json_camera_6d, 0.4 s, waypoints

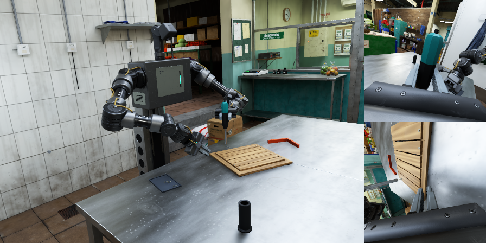R 126 156 1381, 69 49 53, -42 87 -27, 10. L 216 -18 1375, -19 27 -94, -98 2 20, 32. Base. Camera 588, -7 -97 -25
{"right": {"position": [0.126, 0.156, 1.381], "rotation": [0.596, 0.037, -0.802, -0.416, 0.869, -0.269], "gripper": 0.010}, "left": {"position": [0.216, -0.018, 1.375], "rotation": [-0.071, -0.962, -0.262, -0.979, 0.017, 0.202], "gripper": 0.032}, "base": [0.000, 0.000, 0.000]}

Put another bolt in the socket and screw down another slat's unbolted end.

{"right": {"position": [0.093, 0.170, 1.342], "rotation": [0.318, 0.384, -0.867, -0.772, 0.635, -0.003], "gripper": 0.010}, "left": {"position": [0.219, -0.001, 1.360], "rotation": [-0.071, -0.963, -0.261, -0.979, 0.018, 0.202], "gripper": 0.000}, "base": [0.000, 0.000, 0.000]}
